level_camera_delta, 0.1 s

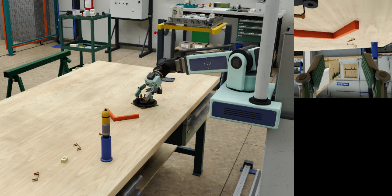R -12 636 1815, -52 51 -68, 79 -1 -61, 57. Base. Camera 1488, 1 34 94, 100 -2 0

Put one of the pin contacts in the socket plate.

R477500456515481490499
